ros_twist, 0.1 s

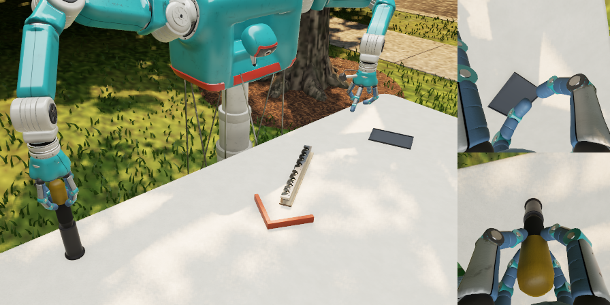R 226 -734 171, 0 1 -100, 85 53 1, 26, tips 0 -19 123, 20 0 122, 0 21 123, -19 0 123. L 333 314 130, 0 0 -100, -97 -26 0, 13, tips 0 13 111, 96 0 109, 0 -13 111, -96 0 109. Base. Camera 1002 -911 734, -64 56 -53, 66 75 0

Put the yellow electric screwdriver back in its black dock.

right_twist: {linear: {x: 0.000, y: 0.000, z: 0.000}, angular: {x: 0.00, y: 0.00, z: 0.00}}
right_gripper: {position: 0.027}
right_thumb: {thumb_x: 0.000, thumb_y: -0.132, thumb_z: 0.056}
right_index: {index_x: 0.182, index_y: 0.035, index_z: 0.086}
right_middle: {middle_x: -0.005, middle_y: 0.168, middle_z: 0.076}
right_ring: {ring_x: -0.183, ring_y: 0.035, ring_z: 0.087}
left_twist: {linear: {x: 0.000, y: 0.000, z: 0.000}, angular: {x: 0.00, y: 0.00, z: 0.00}}
left_gripper: {position: 0.014}
left_thumb: {thumb_x: 0.000, thumb_y: 0.000, thumb_z: 0.000}
left_index: {index_x: 0.000, index_y: 0.000, index_z: 0.000}
left_middle: {middle_x: 0.000, middle_y: 0.000, middle_z: 0.000}
left_ring: {ring_x: 0.000, ring_y: 0.000, ring_z: 0.000}
cmd_vel: {linear: {x: 0.000, y: 0.000}, angular: {z: 0.00}}
